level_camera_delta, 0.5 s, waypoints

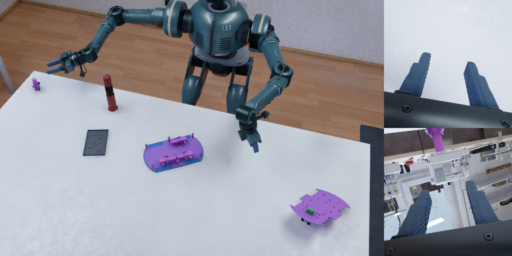R -688 1247 1515, -95 26 -17, 18 0 -98, 46. L 257 1283 1063, 26 96 8, 31 -1 -95, 46. Base. Camera 1378, 0 74 67, 100 0 0

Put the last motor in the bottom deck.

R478560496 L500500500500500500500 B500500500
